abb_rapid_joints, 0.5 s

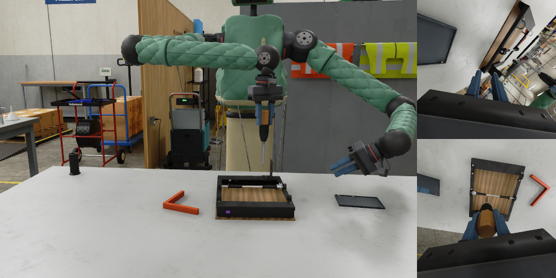R joints 87 26 -93 103 -94 86 -127, 728 34 290, -1 0 -100, 41 -91 0, 31. L joints 33 53 -45 92 116 -77 28, 700 288 117, -22 -81 -54, 28 -58 76, 24. Torso joints 781. Camera 1870 -38 475, -97 -10 -21, -10 99 0
T_ROB_R: MoveAbsJ [86.7,26.2,-93.0,103.3,-94.2,86.1,-126.8], vmax, fine, tool0;
T_ROB_R: g_MoveTo 30.6;
T_ROB_L: MoveAbsJ [32.7,52.5,-44.7,92.4,116.2,-77.3,28.4], vmax, fine, tool0;
T_ROB_L: g_MoveTo 23.6;
Set_torso [781.4];

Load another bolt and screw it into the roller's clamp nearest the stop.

T_ROB_R: MoveAbsJ [86.4,35.1,-93.4,105.5,-94.2,85.8,-119.7], vmax, fine, tool0;
T_ROB_R: g_MoveTo 20.7;
T_ROB_L: MoveAbsJ [31.3,54.9,-42.8,97.2,104.7,-78.1,-6.8], vmax, fine, tool0;
T_ROB_L: g_MoveTo 21.6;
Set_torso [782.2];
